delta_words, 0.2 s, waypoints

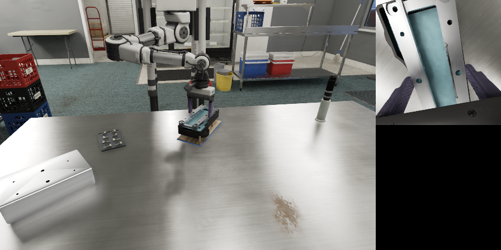R 51 432 923, -2 100 -2, -88 -1 48, 86. Base. Camera 520, 0 47 88, 100 1 0

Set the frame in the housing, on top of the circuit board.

R down 1 close 10 B500500500
